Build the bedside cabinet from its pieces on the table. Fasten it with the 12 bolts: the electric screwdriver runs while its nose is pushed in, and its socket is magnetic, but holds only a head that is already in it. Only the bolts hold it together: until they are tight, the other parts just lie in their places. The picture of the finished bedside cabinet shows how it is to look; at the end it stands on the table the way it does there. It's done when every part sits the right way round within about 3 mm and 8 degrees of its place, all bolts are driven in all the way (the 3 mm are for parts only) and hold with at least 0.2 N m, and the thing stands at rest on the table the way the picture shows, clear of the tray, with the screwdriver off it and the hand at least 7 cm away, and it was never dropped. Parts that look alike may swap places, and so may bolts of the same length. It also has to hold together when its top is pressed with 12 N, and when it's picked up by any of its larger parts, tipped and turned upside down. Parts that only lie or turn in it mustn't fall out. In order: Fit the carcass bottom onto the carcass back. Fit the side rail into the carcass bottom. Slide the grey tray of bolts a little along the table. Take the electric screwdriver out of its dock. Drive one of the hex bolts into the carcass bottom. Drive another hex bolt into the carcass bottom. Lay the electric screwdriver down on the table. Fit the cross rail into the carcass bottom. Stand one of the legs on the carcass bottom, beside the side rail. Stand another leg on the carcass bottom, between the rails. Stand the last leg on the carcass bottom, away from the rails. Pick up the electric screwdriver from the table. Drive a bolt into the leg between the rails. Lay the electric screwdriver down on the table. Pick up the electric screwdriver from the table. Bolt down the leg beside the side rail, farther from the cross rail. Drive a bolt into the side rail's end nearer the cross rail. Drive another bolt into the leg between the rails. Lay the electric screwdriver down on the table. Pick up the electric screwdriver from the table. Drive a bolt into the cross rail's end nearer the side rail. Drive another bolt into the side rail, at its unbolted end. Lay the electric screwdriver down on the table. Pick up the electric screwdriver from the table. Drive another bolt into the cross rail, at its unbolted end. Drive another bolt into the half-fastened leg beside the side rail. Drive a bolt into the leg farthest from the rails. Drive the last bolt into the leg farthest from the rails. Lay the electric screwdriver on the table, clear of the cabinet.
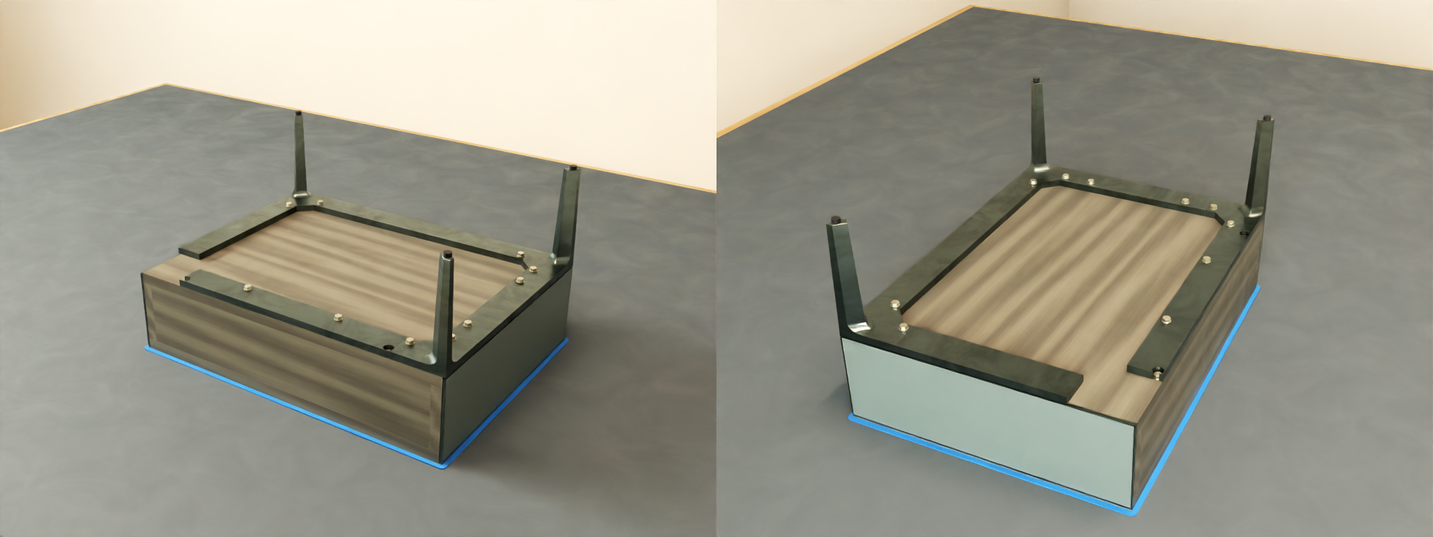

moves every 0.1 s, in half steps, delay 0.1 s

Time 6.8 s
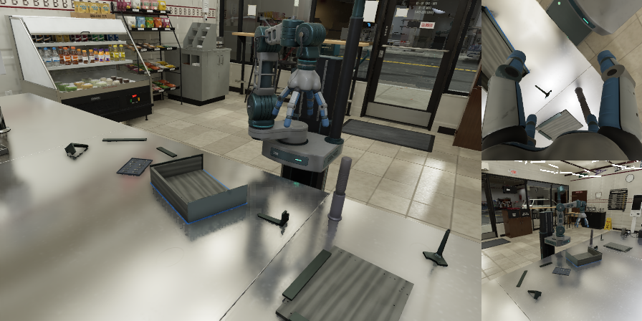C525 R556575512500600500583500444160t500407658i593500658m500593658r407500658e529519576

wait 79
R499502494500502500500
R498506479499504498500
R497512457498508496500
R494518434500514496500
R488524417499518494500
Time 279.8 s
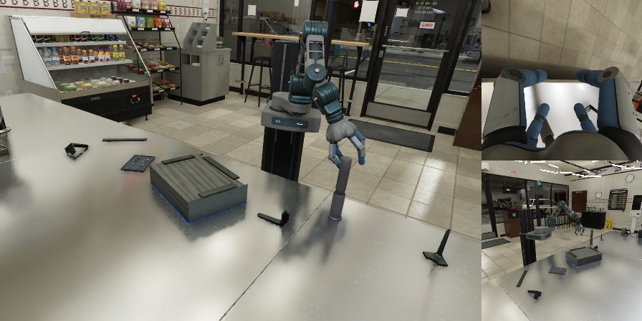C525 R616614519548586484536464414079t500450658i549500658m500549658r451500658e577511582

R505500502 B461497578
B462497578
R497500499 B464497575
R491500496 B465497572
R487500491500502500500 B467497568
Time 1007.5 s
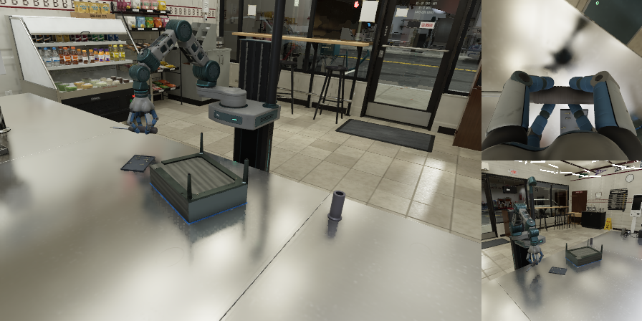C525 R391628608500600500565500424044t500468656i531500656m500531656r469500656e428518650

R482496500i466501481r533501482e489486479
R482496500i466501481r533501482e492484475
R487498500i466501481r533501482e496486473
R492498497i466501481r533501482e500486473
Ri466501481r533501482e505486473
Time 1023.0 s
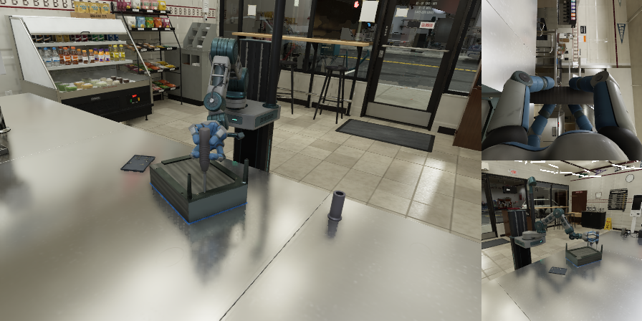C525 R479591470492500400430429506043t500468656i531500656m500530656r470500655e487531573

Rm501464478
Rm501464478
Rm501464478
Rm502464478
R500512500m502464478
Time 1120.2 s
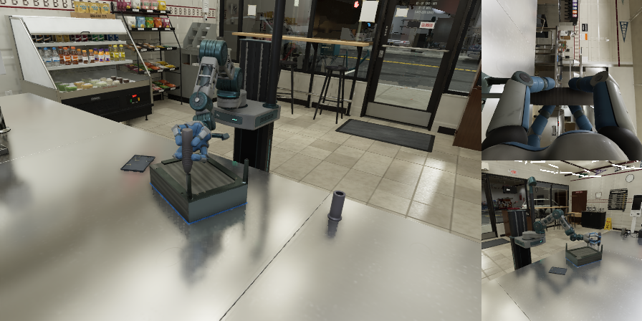C525 R467591466492501400430428505040t500470655i530500655m500529655r471500655e477532573

R496478504501500497500t501518492m507467481
R486476512504502491500t501518492m507467481
R472480516512502483500t501518492m507467481
R452486524519502475500t501518492m507467481
R428490536523504466500t501518492m507467481
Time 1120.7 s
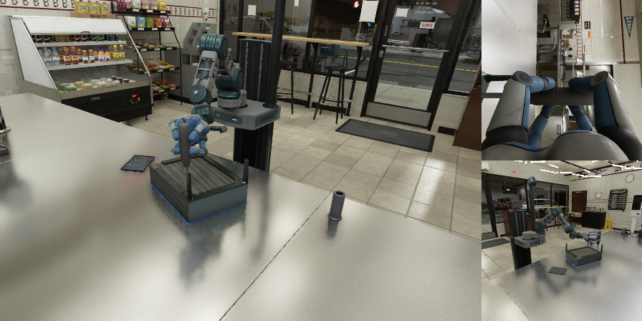C525 R464588468491506401426433502040t500470655i530500655m500529655r471500655e476527577

R417498548529508459500t501518492m507467481
R414506556531510455500t501518492m507467481
R420512564531512455500t501518492m507467481
R424516571532512457500t501518492m507467481
R430518575530514461500t501518492m507467481
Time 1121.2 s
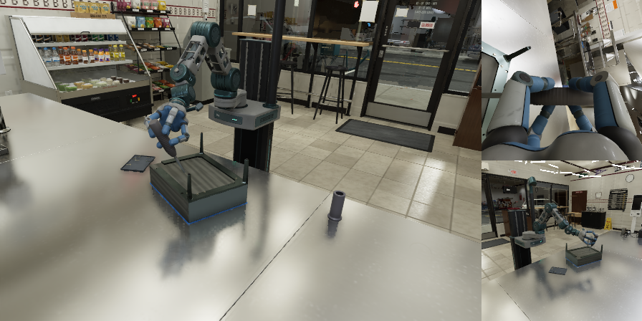C525 R442590484491537408405469497040t500470655i530500655m500529655r471500655e464515593

R434520578529518463500t501518492m507467481
R438526578530518465500t501518492m506467481
R440530581529520468500t501518492m506467481
R442534585527522469500t501518492m506467481
R444534586528522471500t501518492m506467481
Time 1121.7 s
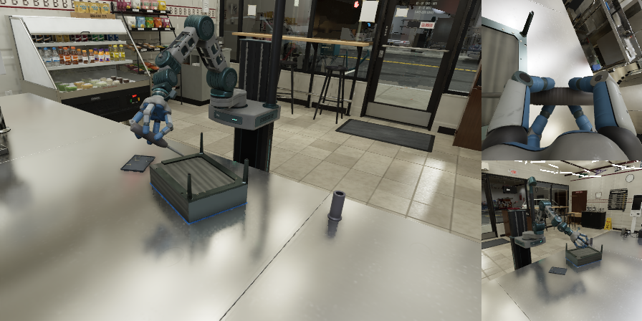C525 R427596503493560420400499508040t500470655i530500655m500529655r471500655e458512602

R449534586527522473500t501518492m506467481
R454534588525524474500t501518492m506467481
R460536589526526476500t501518492m506467481
R462534590527526478500t501518492m506467481
R464534594526524480500t501518492m506467481
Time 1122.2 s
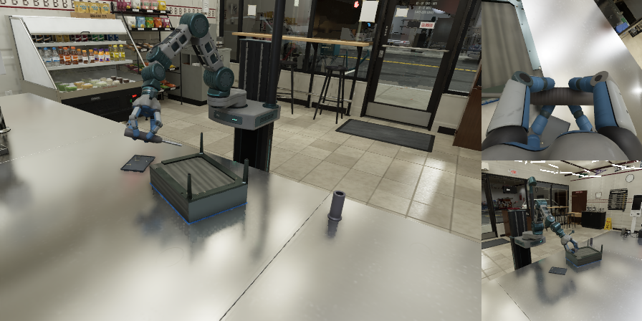C525 R413607530496580440408521534040t500470655i530500655m500529655r471500655e452510611

R466534597524524481500t501518492m506467481
R468536597523526484500t501518492m506467481
R469538591523526484500t501518492m506467480
R473538589524526486500t501518492m506467480
R473534589525526488500t501518492m506467481
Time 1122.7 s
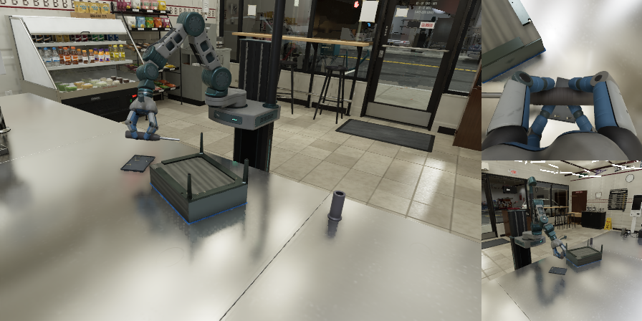C525 R405617556498591459423525559040t500470655i530500655m500529655r471500655e446509616

R472534592523526488500t501518492m506467481
R469536596523526488500t501518492m506467481
R472538597522528491500t501518492m506467481
R479538597523528493500t501518492m506467481
R483538596523526493500t501518492m506467481
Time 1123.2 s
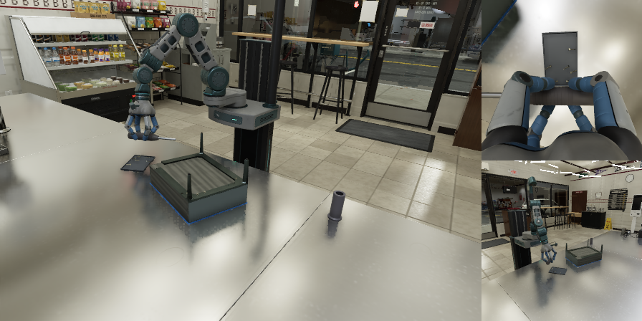C525 R398627579499597477441518579040t500470655i530500655m500529655r471500655e441511619

R482534594522526496500t501518492m506467481
R485538583521524496500t501518492m506467481r529501483
R489542568516520496500t501518492m506467481
R490540547513514498500t501518492m506467481
R492534533509508500500t501518492m506467481
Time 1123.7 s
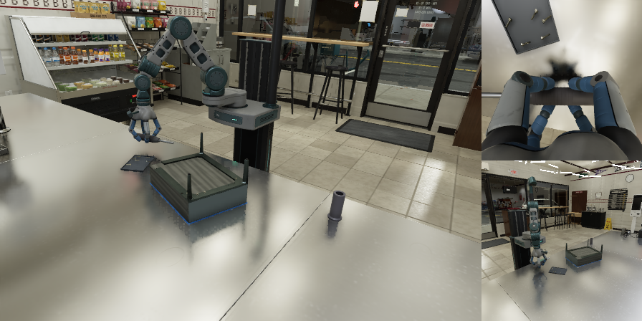C525 R394639604501600497462504593040t500470655i530500655m500529655r471500655e432515621

R497524517504504500500t501518492m506467481
R499516507t501518492m506467481
R498508501t501518492m506467481
Rt501518492m506467481
Rt501518492m506467481
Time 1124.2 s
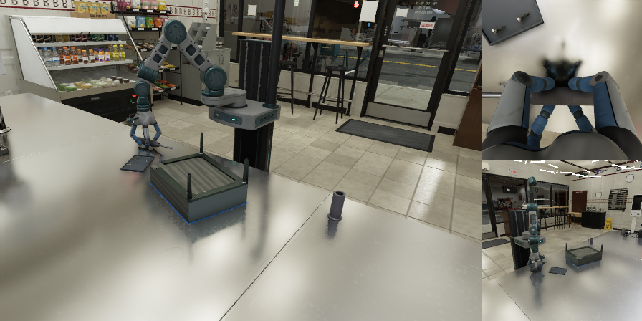C525 R394644607501600500465501594040t500470655i530500655m500529655r471500655e429518621

Rt501518492m506467481
Rt501518492m506467481
Rt501518492m506467481
Rt501518492m506467481
Rt501518492m506467481
Rt501518492m506467481
Rt501518492m506467481
R501500502t501518492m506467481
R503502501t501518492m506467481
R503504501t501518492m506467481
R502504499t501518492m506467481
R500504500t501518492m506467481
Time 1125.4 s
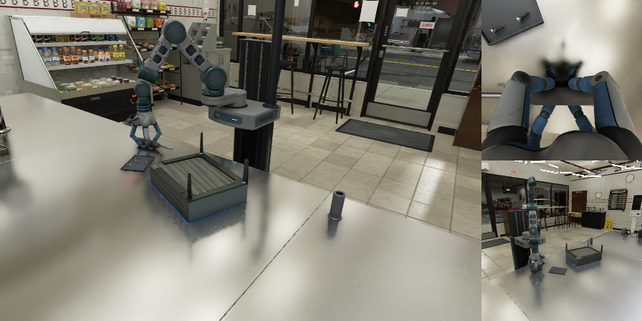C525 R394645607501600500465501594040t500470655i530500655m500529655r471500655e429518621

R498502501t501518492m506467481
R498500501t501518492m506467481
R500500500t501518493m506467481
R503502501t501518493m506467481
R503502501t501518492m506467481
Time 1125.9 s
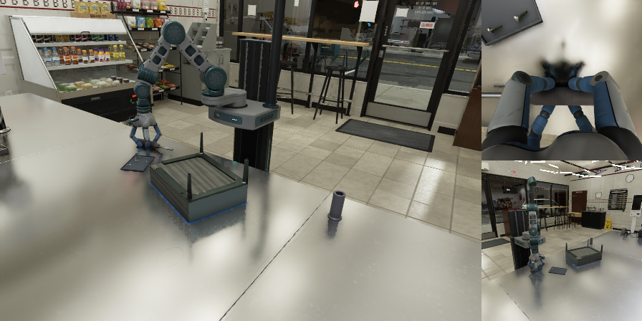C525 R394646607501600500465501594040t500470655i530500655m500529655r471500655e428519621

R501502502t501518492m506467481
R500502500t501518492m506467481
R500498500t501518492m506467481
Rt501518492m506467481
Rt501518492m506467481
Rt501518492m506467481
Rt501518492m506467481
Rt501518492m506467481
R500500500t501517493i471500485m503470483r527500485
Rt500508497i486500495m503486494r513500495
R500500500503500501500t500499500i501500500m500501500r499500500
Rt500497500i503500500m500502500r498500500
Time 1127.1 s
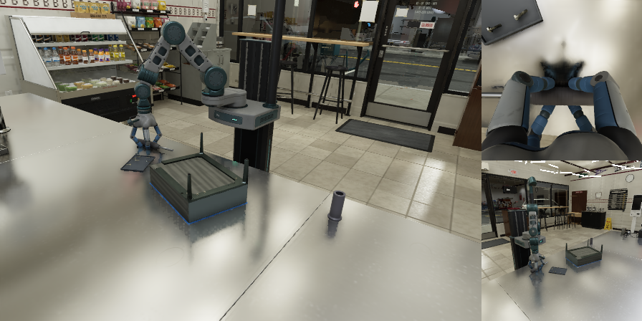C525 R394646608501600500465501594041t500469656i530500655m500530655r470500655e428519620

Rt500496500i504500500m500504500r496500500
Rt500485501i515500501m500515501r486500501
Rt500481501i520500501m500519501r481500501
Rt500481501i521500501m500518501r483500501
Rt500486501i516500501m500508501r492500501
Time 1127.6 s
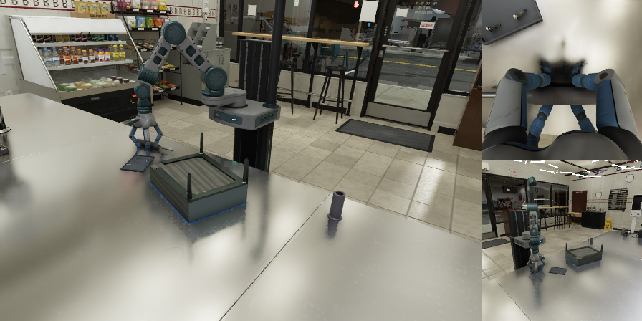C525 R394646608501600501465500594067t500456656i542500656m500543656r458500656e428519620

Rt500491501i512500501m500501501r499500501
Rt500500501i499500501m500496500r504500500
R500502500t500514499i480500498m500483497r517500497
Rt500525495i463500491m500469491r531500491
Rt500529492i457500486m500463486r537500486
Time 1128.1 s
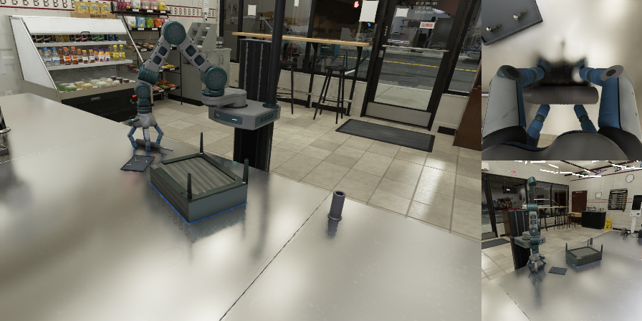C525 R394646607501600500465500594080t500447657i552500657m500546657r455500657e428519620

Rt500497502i507500503m500510503r490500503
Rt500485504i519500504m500523505r476500505
Rt500483504i521500504m500526505r472500505
Rt500487502i519500502m500514502r486500502
Rt500492501i513500501m500502500r498500500
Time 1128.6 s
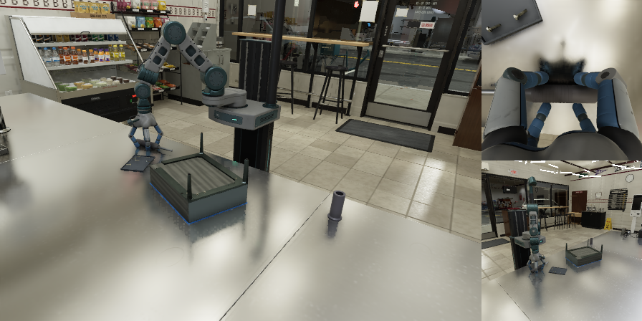C525 R394646608501600500465500594082t500451658i548500657m500551658r448500658e428519620

Rm500497499
Rr503500499
Rt500498500i502500500m500498500
Rt500499500i501500500
Rt500500499i499500500r501500500
Rt500501500i498500500
Rt500502500i496500500
Rt500503500i495500500
Rt500503500i495500500
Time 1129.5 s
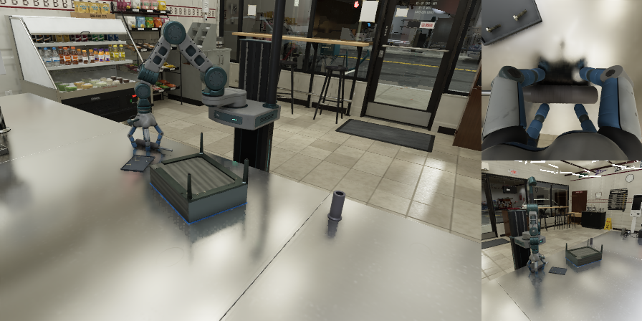C525 R394646607500600500465500594083t500448658i554500658m500550658r451500657e428519620

Rt500504500i494500500
R503502501i494500500
R503498501t500503500i494500500
R504496498500502500500i495500500
R503492496t500500499
R502492495t500499500i501500500
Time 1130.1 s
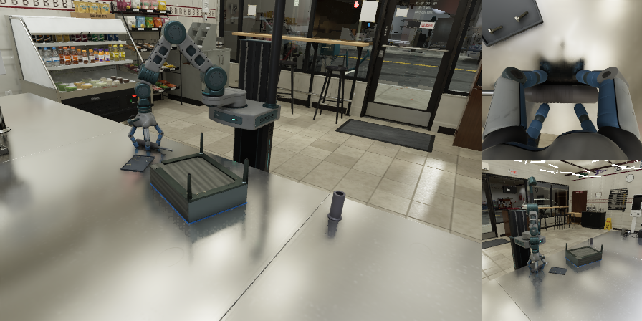C525 R394645607500600500466500594079t500452657i548500658m500550658r451500657e429518620

R501496497
hold
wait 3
R500502500
R500504500
R500504500
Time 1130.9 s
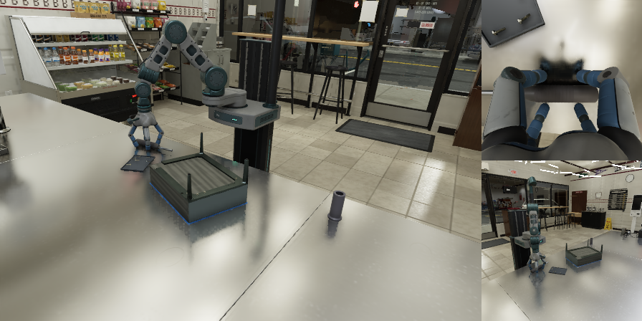C525 R394645607500600500466500594080t500451658i549500658m500550658r451500657e430518620

R500504500
R500504500
R500504500
R500504500
R499504498
